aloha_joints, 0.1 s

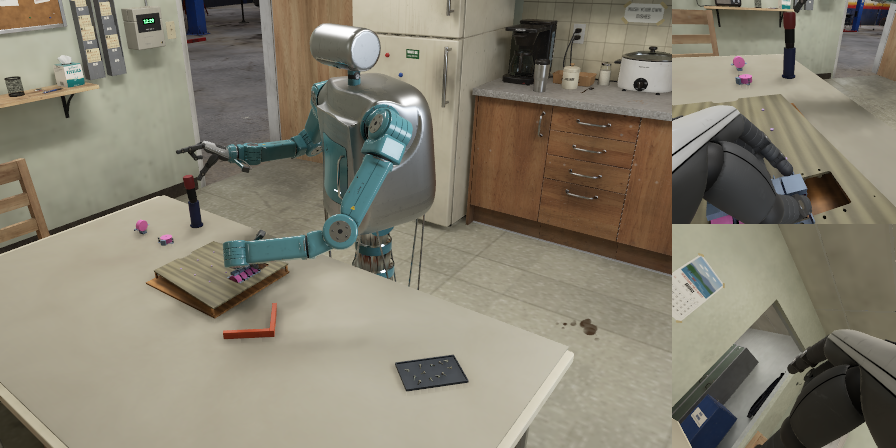R joints -2 44 -8 119 -51 -25 89, 537 -330 256, 88 0 -48, 48 0 88, 72, tips 15 -13 123, 15 105 124, 6 44 74. L joints 40 17 -31 63 85 -81 -32, 444 78 57, -57 -38 -73, -53 85 -3, 14, tips 15 -26 125, 15 -67 125, 6 -43 72. Torso joints 322. Base. Camera 724 1591 899, -31 -85 -43, -93 36 -3
[0.691, 0.303, -0.546, 1.101, 1.489, -1.416, -0.565, 0.14, 0.015, -0.026, 0.125, 0.015, -0.067, 0.125, 0.006, -0.043, 0.072, -0.033, 0.771, -0.136, 2.082, -0.885, -0.440, 1.561, 0.75, 0.015, -0.013, 0.123, 0.015, 0.105, 0.124, 0.006, 0.044, 0.074, 0.322, 0.000, 0.000, 0.000]

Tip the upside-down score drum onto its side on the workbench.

[0.691, 0.303, -0.545, 1.100, 1.489, -1.416, -0.566, 0.15, 0.015, -0.026, 0.125, 0.015, -0.068, 0.125, 0.006, -0.043, 0.074, -0.034, 0.771, -0.136, 2.082, -0.885, -0.440, 1.561, 0.75, 0.015, -0.013, 0.123, 0.016, 0.106, 0.124, 0.007, 0.044, 0.074, 0.322, 0.000, 0.000, 0.000]
